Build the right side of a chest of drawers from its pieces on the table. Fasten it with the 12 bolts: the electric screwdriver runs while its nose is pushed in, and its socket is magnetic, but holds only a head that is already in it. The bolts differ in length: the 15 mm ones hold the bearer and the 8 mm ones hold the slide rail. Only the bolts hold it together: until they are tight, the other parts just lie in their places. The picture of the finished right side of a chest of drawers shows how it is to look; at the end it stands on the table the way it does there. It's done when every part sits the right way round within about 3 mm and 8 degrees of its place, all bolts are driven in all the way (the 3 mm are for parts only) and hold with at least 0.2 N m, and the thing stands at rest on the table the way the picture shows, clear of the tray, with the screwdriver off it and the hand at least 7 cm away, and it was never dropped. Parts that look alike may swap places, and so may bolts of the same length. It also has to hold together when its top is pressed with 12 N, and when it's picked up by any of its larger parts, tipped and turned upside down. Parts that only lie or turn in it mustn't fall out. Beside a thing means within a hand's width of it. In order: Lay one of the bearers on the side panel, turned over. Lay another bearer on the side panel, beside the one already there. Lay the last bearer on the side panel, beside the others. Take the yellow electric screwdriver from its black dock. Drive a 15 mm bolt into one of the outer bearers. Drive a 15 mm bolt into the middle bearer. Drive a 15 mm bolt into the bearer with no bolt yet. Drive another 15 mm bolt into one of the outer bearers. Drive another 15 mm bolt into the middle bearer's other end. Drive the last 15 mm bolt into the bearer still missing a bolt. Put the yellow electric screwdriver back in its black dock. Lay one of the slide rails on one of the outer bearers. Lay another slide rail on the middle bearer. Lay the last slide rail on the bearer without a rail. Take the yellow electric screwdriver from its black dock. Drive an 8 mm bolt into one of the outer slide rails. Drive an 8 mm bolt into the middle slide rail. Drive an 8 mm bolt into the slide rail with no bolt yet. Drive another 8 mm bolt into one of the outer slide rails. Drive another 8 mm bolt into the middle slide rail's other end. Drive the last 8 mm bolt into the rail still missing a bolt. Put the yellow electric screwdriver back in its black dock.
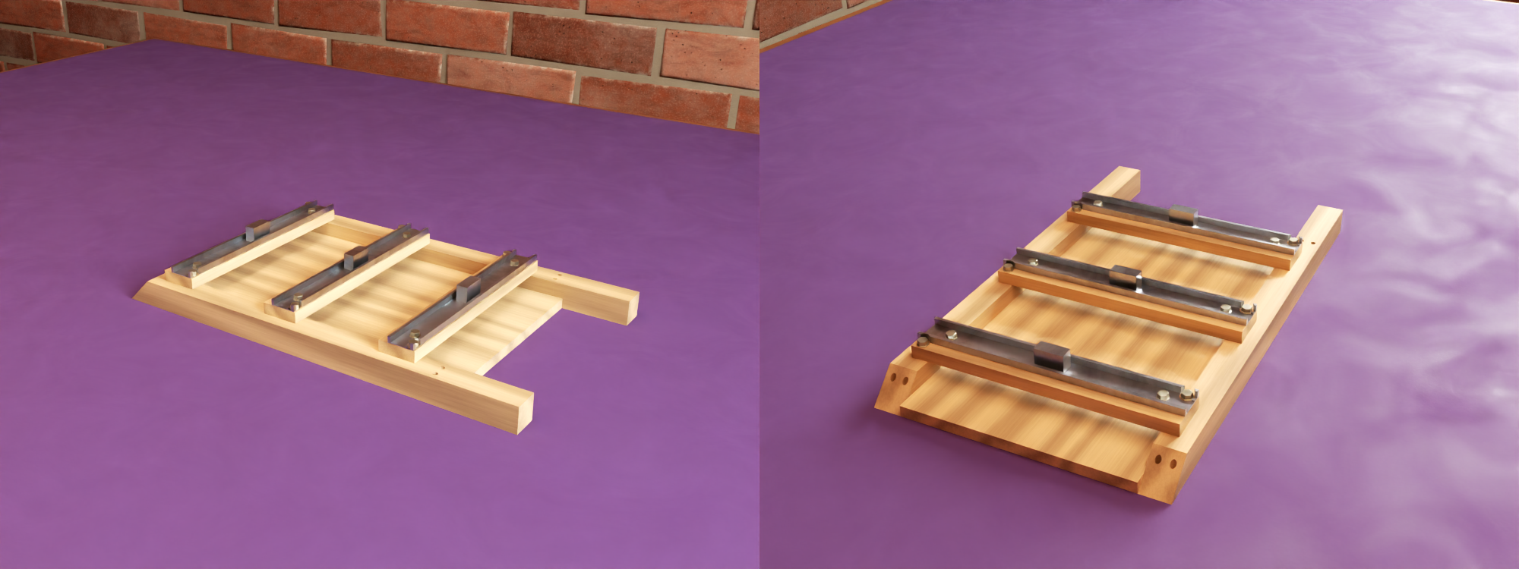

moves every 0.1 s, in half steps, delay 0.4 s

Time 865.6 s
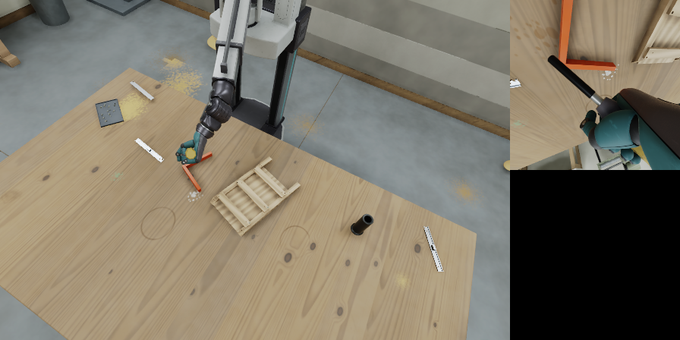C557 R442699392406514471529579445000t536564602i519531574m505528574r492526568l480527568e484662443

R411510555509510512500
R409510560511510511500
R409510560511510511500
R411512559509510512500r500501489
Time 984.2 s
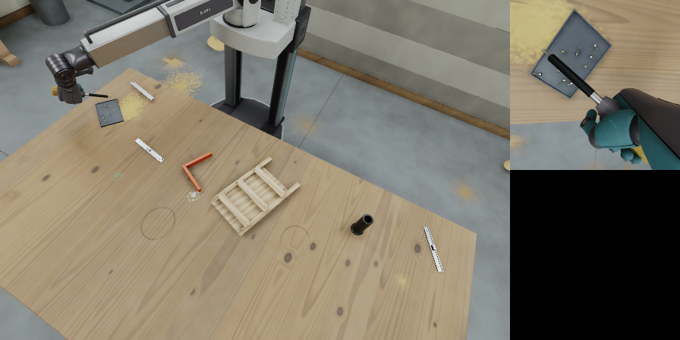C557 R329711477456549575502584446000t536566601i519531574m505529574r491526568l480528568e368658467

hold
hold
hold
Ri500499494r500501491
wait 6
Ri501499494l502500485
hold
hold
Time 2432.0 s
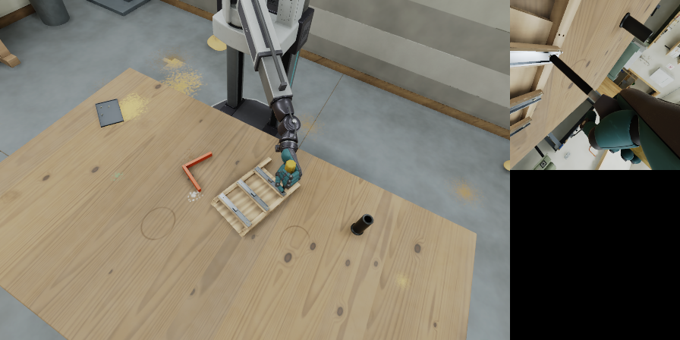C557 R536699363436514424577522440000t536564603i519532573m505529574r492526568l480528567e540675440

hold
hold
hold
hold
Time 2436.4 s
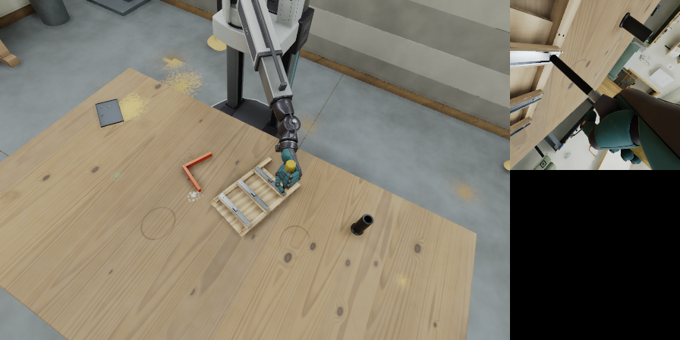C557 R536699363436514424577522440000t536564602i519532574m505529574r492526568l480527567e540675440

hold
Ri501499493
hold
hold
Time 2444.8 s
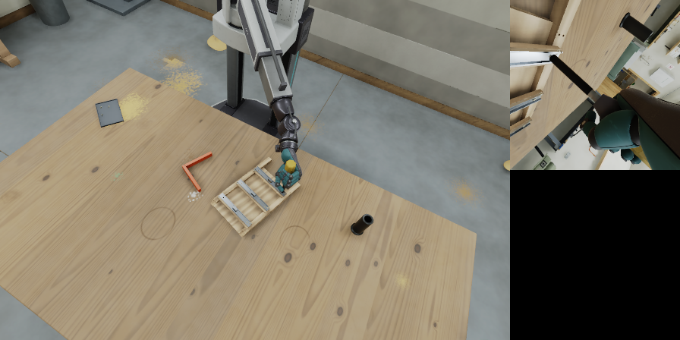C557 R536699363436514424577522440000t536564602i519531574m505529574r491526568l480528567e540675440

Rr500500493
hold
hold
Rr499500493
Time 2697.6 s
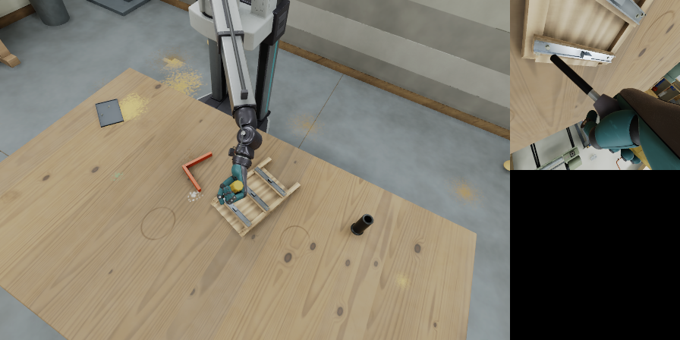C557 R487695349423510437555559441000t535565602i519532573m505529574r491526568l480528567e506666419

R424486573492534502500
R422490567492534502500
R418492569492536500500
R416492573494536500500r500500493
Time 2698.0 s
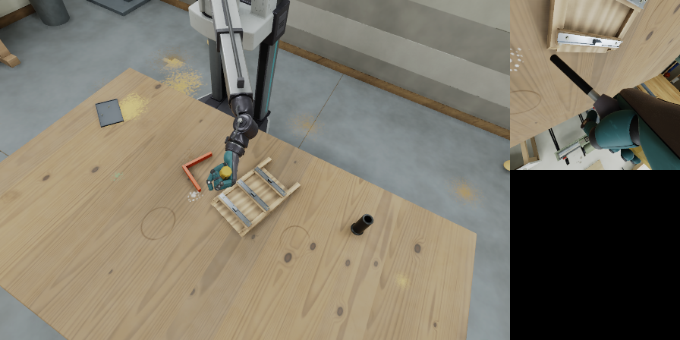C557 R474689362413507452543557430000t535565602i519531574m505529574r491526568l480528567e502662427

R414494575494536502500i502498492
R416498573494536502500
R414498571492536502500
R410496570492536500500t498503499
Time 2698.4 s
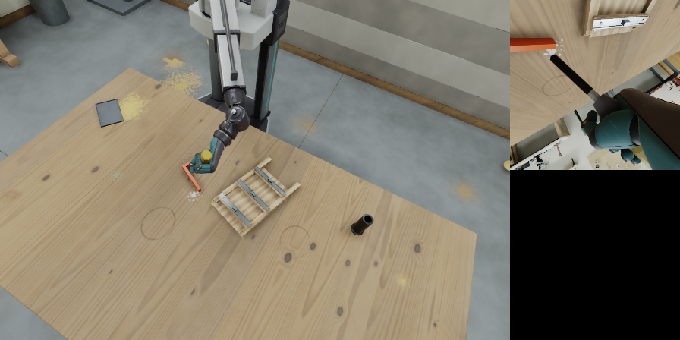C557 R457687377403504474524553419000t534565602i519531574m505529574r491526568l480528567e495662435

R410494572492536500500t499501499
R414494573492534500500
R418496575494534500500t499501499l502500485
R416498575494536500500
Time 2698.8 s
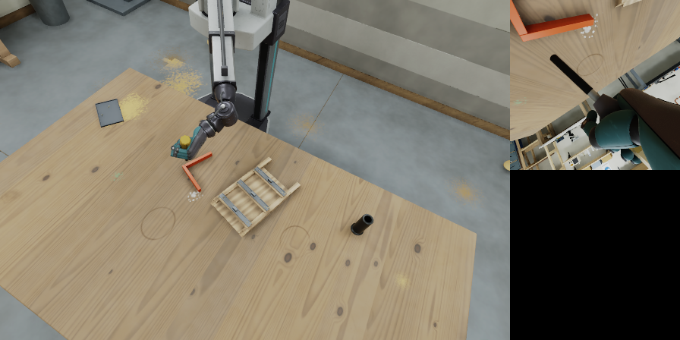C557 R439686393400502499502548413000t535565602i519531574m505529574r491526568l480528567e486663441

R416498571492536502500i501499492r501501493
R414500569492536502500
R412506571492536500500
R410512574492536500500
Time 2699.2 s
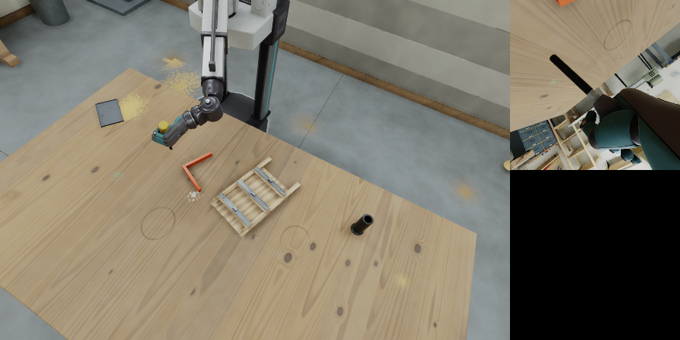C557 R422685410403501523480544412000t536564602i519531574m505529574r491526568l480527567e475664445

R410512574492534500500
R410508572494534500500l503501485
R412508571492534500500r500501492
R412508573492534500500
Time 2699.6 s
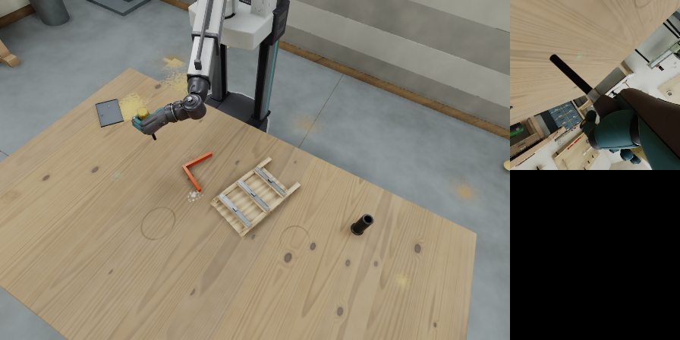C557 R404686426411502546458538418000t536564602i519531574m505529574r492526568l480527567e462665448

R412510577492534500500r499501492
R413512579492536500500
R412516577492534500500
R410518577492534502500
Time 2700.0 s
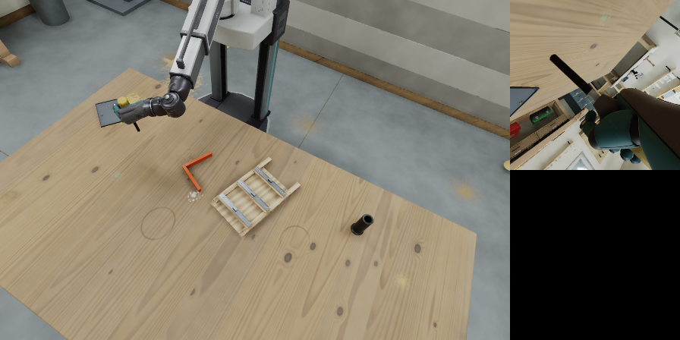C557 R386688441425504566439533428000t536564602i519531574m505529574r492526568l480528567e445667451

R410518577492534502500i500500492
R410518577492534500500
R416518575492532500500l502500485
R422520569492530500500
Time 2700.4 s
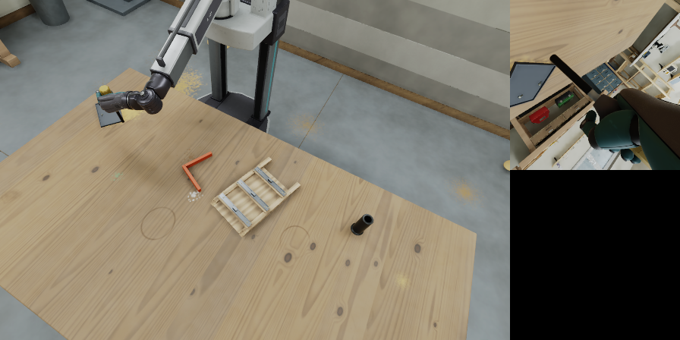C557 R369691459443507582422529444000t536564602i519531574m505529574r492526568l480528567e427670455

R433524556494526500500
R444530541494520500500
R464538526496512500500
R479538513498506500500
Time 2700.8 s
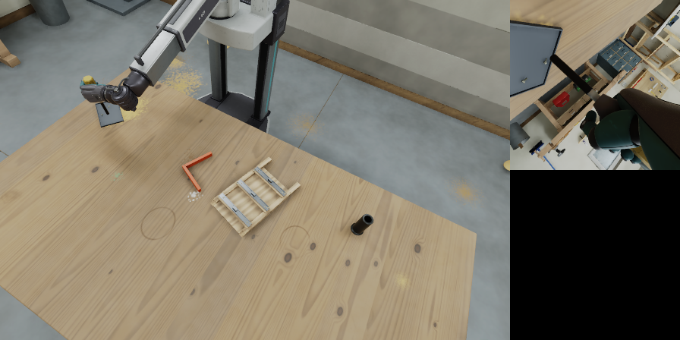C557 R353695475464511593411525462000t536564602i519531573m505529574r491526568l480527567e406672459

R490522505i501499493
R496506500
hold
R500500500
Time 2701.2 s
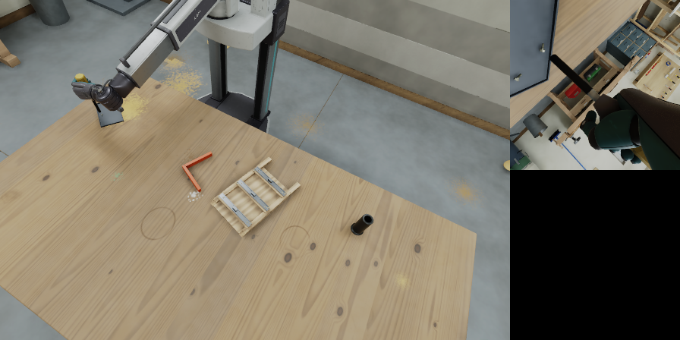C557 R345702481474512596407524471000t536564602i519531573m505529574r491526568l480527567e396678461

R500500500496500500500l503501485
hold
hold
Ri502500493
hold
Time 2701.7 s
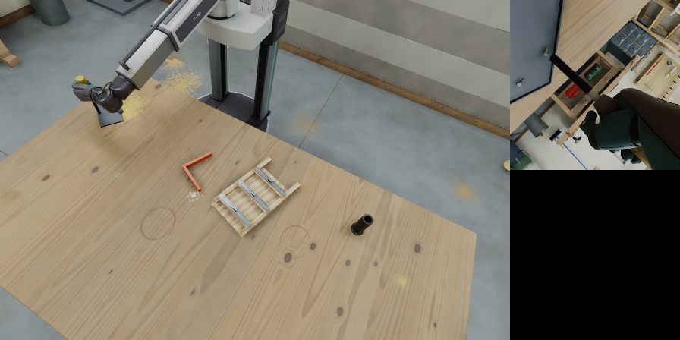C557 R344703481474513596407524471000t536564602i519531573m505529574r491526568l480527567e396679461

hold
Rr500500493
hold
Ri501499493
hold
hold
Rl502500485
hold
hold
hold
hold
Ri500499493
hold
hold
hold
hold
Rr501501493
Rl503501485
hold
hold
Rr500501493
Ri501499493
hold
Rr499501493
hold
hold
Rl502501485
hold
Rr500500492
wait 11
Ri502499493
hold
hold
hold
hold
Ri501499493
hold
hold
Rr500501493
hold
R502500500
R504500500i500499493
R506502502
R504502502
R504502500
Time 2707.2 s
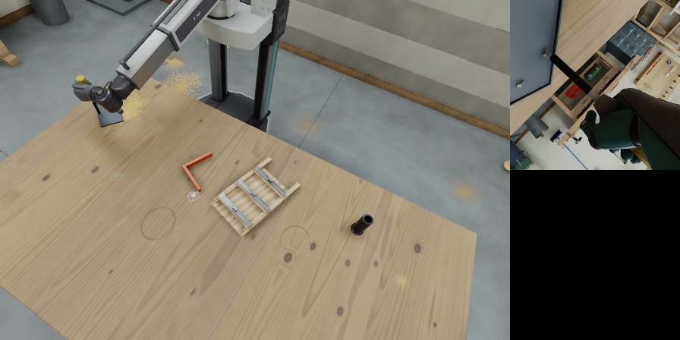C557 R345703481474513596407523471000t536564602i519531574m505529574r492526568l480528567e396679461

hold
R500502500
hold
hold
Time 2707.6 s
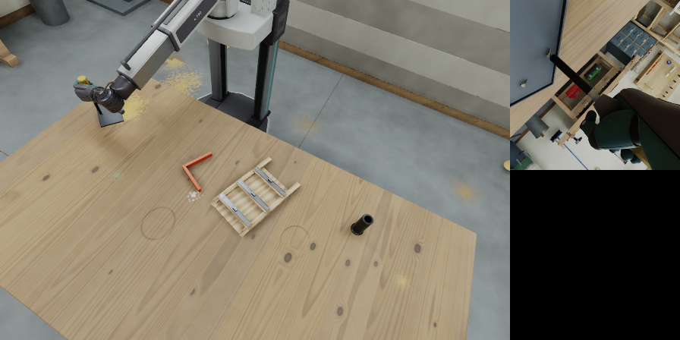C557 R346704481474513596407523471000t536564602i519532573m505529574r492526568l480528567e397680461

Rl502500485
hold
hold
hold
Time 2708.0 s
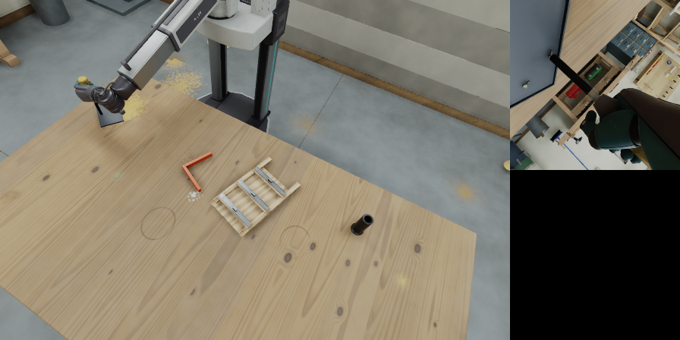C557 R346704481474513596407523471000t536564602i519531574m505529574r492526568l480528567e397680461

Ri501498493
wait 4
Ri501499493
Rr500500492
Rl503501485
hold
R500498502
hold
hold
R498502498
R500504498
R500506500i501500493
R500504500
R500498500l502501485
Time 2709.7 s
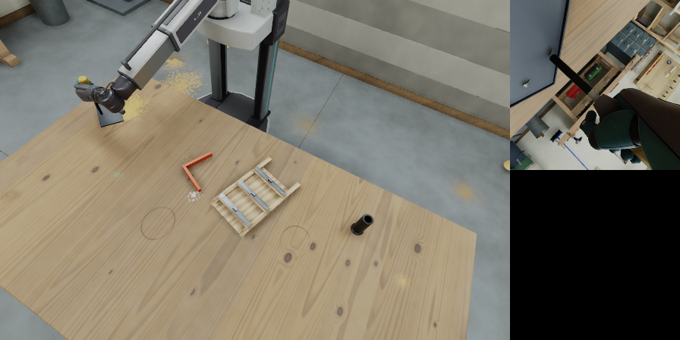C557 R346704482474513596407523471000t536564602i519531574m505529574r492526568l480528567e397680462

hold
hold
hold
Rr500501493
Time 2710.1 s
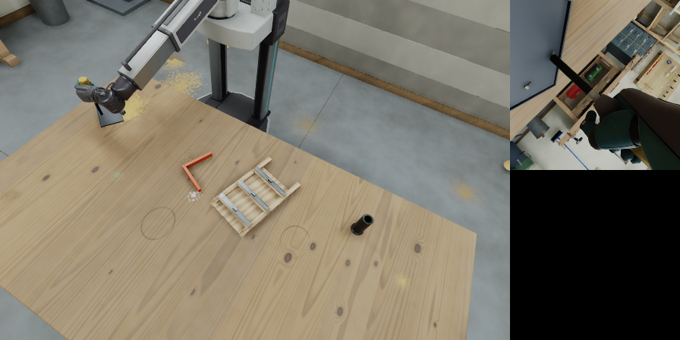C557 R346705482474514595407523471000t536564602i519532574m505529574r492526568l480528567e397680462

R498500500
hold
hold
hold
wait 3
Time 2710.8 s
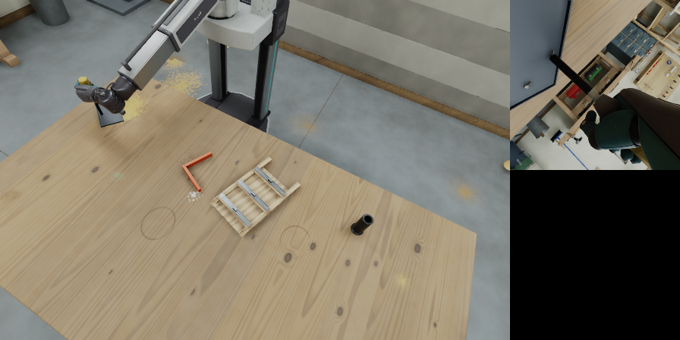C557 R346705482474514595407523471000t536564602i519532574m505529574r492526568l480528567e397680462

R500500496500496500500
R499500488500490500500
R501500484498486500500
R501500484498486498500
R501500484500486498500
R499500484500486500500
R499500484500484500500
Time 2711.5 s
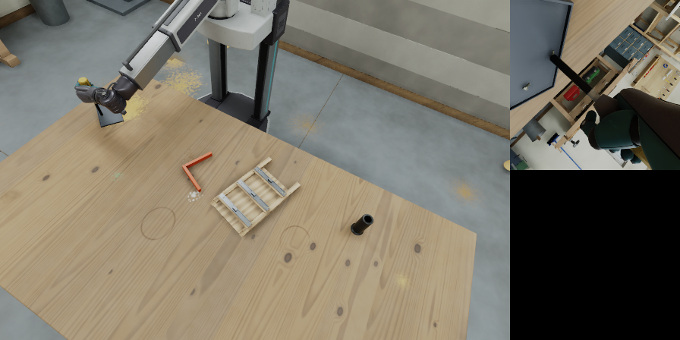C557 R346705480468514594409523466000t536564602i519532574m505529574r492526568l480528567e399680462

R501500482500484500500
R501500482498484500500
R501500484498486500500
R501500484500486500500
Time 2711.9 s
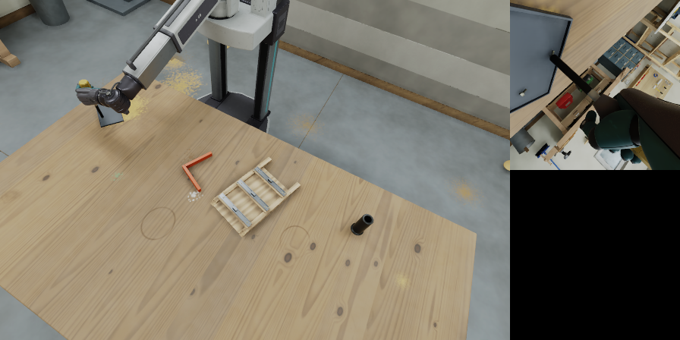C557 R346705476458514590413524456000t536564602i519532574m505529574r492526568l480528567e402680463

R501500482500484500500
R501500482500484500500
R501500482500484500500
R501500482500486500500
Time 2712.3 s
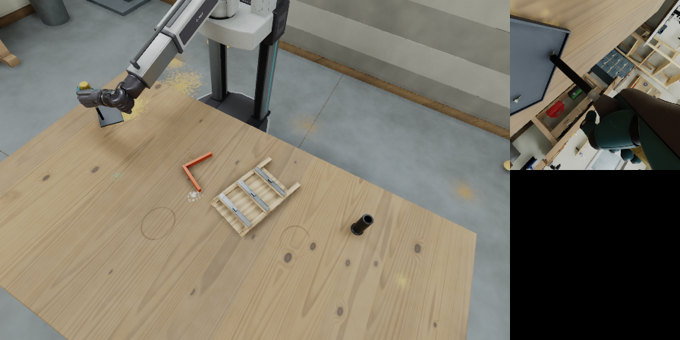C557 R346705472449514585418523447000t536564602i519532574m505529574r492526568l480528567e405680464

R501500482498486498500
R501500488498488498500
R500500494500494500500
hold
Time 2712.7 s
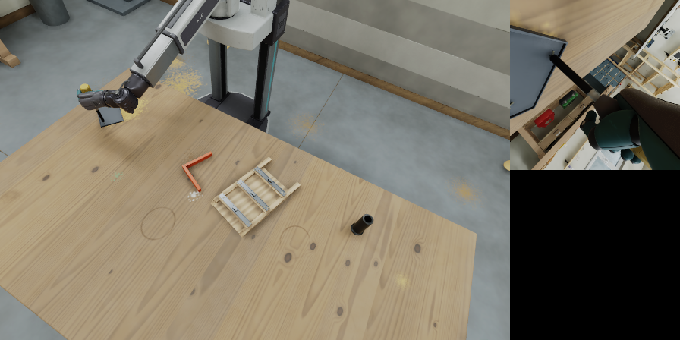C557 R346705468440513579425523439000t536564602i519532574m505529574r492526568l480528567e408680466

hold
Ri502499492
hold
hold
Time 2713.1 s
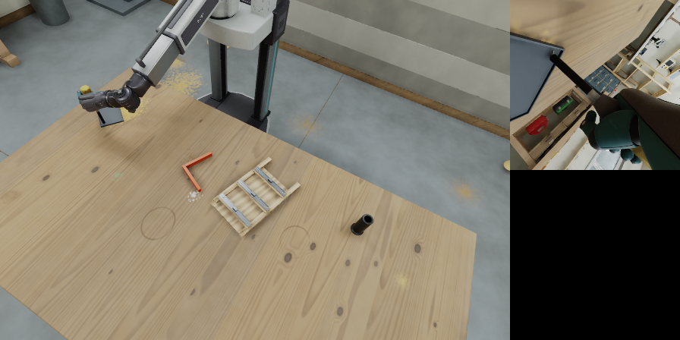C557 R346705466436514576428523435000t536564602i519532574m505529574r492526568l480528567e409680466

hold
hold
hold
Ri501499492
hold
Rl503501485
hold
hold
hold
Ri500499493
hold
hold
Rl502501485
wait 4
Rr499500492
hold
hold
Ri501499493
hold
Rr500501492
Rt498503499
Rt498502499
hold
Rt499501500
hold
hold
Rr500501493
hold
hold
hold
Ri502499493
Rr501501492
hold
hold
Ri501499493
hold
Rr500500492
hold
hold
Ri500499493
Rr499501493
R498496500
R498490500
R500486502
R500486502498502496500
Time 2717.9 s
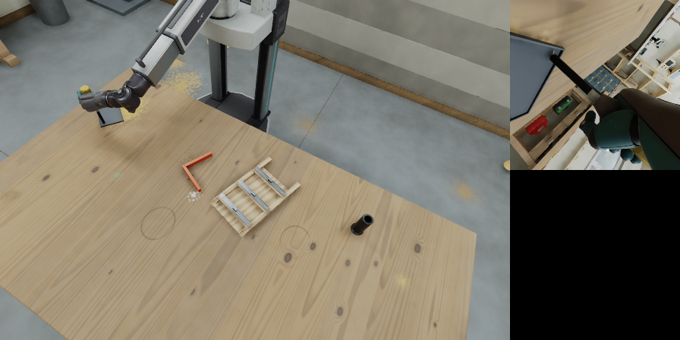C557 R346705466436514576428523435000t536564603i519531573m505529574r492526568l480528567e409680467

R500482506493508490500
R499478510489514485500
R497476518483522477500
R495476524478530467500
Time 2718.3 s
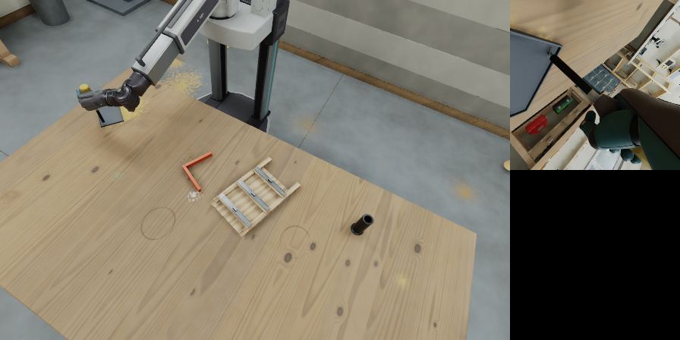C557 R346703467436514576428524435000t536564603i519531573m505529574r491526568l480528567e409678467

R494484530474536462500r500500492
R494494536471540458500
R494506538471540456500
R494518538469542456500
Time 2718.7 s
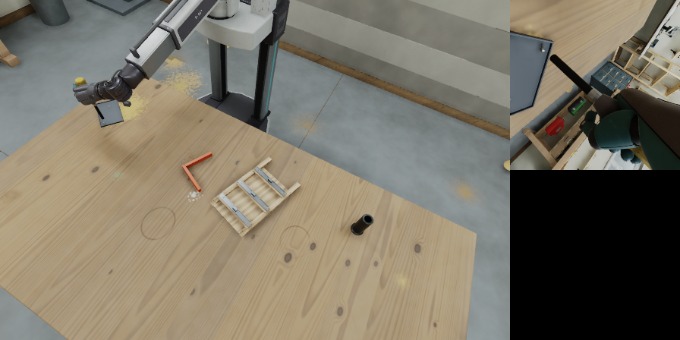C557 R346699470452532582423529443000t536564603i519531573m505529574r491526568l480528567e403666466

R492530539469542456500i501499493
R490540539469542456500
R488554537469540458500
R490562533472538462500
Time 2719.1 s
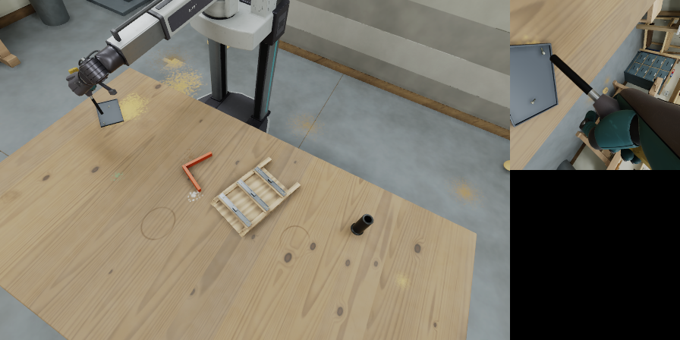C557 R347701478490558581420544459000t536564603i519531573m505529574r491526568l480528567e388654470

R490564531476534465500r501501493
R490562529480528473500
R493558520487518483500
R496550508491510490500
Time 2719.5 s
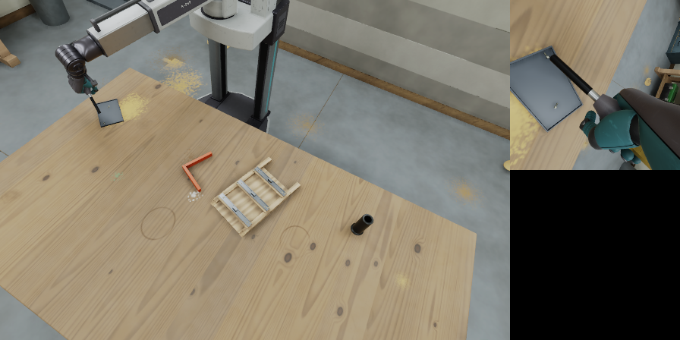C557 R347713486531570565426560471000t536564603i519531573m505529574r491526568l480528567e368656480

R500532502
R500512500
Rr500500493
hold
